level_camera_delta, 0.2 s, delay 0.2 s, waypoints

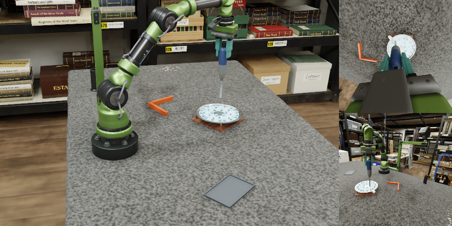R 225 504 1636, 2 100 3, 86 0 -50, 34. Camera 1534, 0 43 90, 100 -1 0

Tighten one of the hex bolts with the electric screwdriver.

R510523493500505500466
